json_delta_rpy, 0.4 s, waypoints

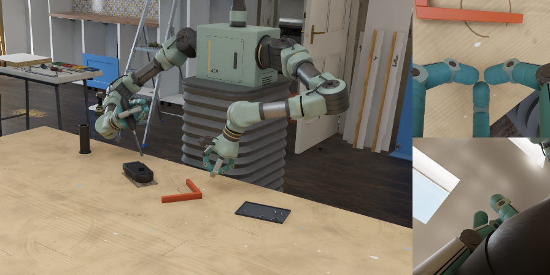R 438 -113 240, 14 86 49, -99 16 0, 25, tips 0 27 135, 13 12 155, -14 7 155. L 402 178 59, 6 -40 -92, 1 -92 40, 8, tips 0 12 132, 10 -6 132, -11 -6 133. Base. Camera 1760 1157 689, -77 -57 -29, -60 80 3

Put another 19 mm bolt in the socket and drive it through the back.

{"right": {"position": {"x": 0.1, "y": 0.5, "z": 0.6}, "rotation": {"roll": -0.2, "pitch": 0.0, "yaw": 0.0}, "grip": 0.20, "thumb": {"thumb_x": 1.0, "thumb_y": 8.4, "thumb_z": -7.6}, "index": {"index_x": 1.0, "index_y": -2.0, "index_z": 1.0}, "middle": {"middle_x": 0.7, "middle_y": -3.8, "middle_z": -0.8}}, "left": {"position": {"x": 5.3, "y": 108.9, "z": -5.3}, "rotation": {"roll": 11.6, "pitch": 11.8, "yaw": 35.9}, "thumb": {"thumb_x": 0.0, "thumb_y": 0.0, "thumb_z": -0.1}, "index": {"index_x": 0.1, "index_y": 0.0, "index_z": 0.0}, "middle": {"middle_x": -0.1, "middle_y": -0.1, "middle_z": 0.0}}, "base": {"forward": 0.0, "left": 0.1, "turn_left": 0.0}}
